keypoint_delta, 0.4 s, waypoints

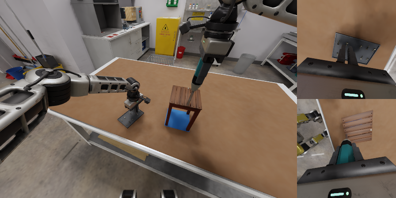R 177 183 301, -1 100 0, 28 0 96, 34. L -81 499 400, 0 100 0, -61 0 -80, 9. Base. Head 0 44. Camera 529, 0 70 72, 100 0 0

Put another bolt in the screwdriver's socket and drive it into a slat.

R501506501509500530491500467 L500500500498501497503501504 B500500500
